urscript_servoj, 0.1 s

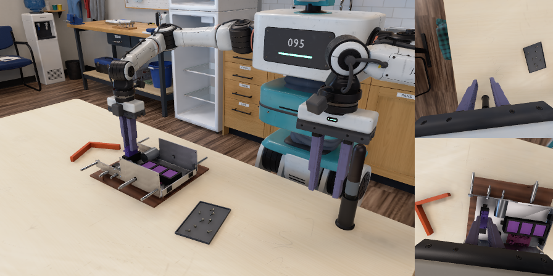R joints 74 80 -86 102 85 -79 -163, 403 -447 76, 0 0 -100, -10 100 0, 19. L joints 90 54 -80 113 94 -99 -114, 415 234 206, 0 0 -100, 10 -100 0, 37. Torso joints 349. Base. Camera 990 442 577, -67 -61 -42, -67 74 -1
servoj([1.2901, 1.3900, -1.5009, 1.7799, 1.4748, -1.3744, -2.8396]) # right
rq_move(217) # right
servoj([1.5626, 0.9388, -1.3905, 1.9802, 1.6348, -1.7304, -1.9980]) # left
rq_move(182) # left
set_torso([0.349])
set_base([0.000, 0.000, 0.0000])

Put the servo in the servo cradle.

servoj([1.2806, 1.3868, -1.5041, 1.7717, 1.4726, -1.3613, -2.8435]) # right
rq_move(238) # right
set_base([0.000, 0.000, 0.0004])
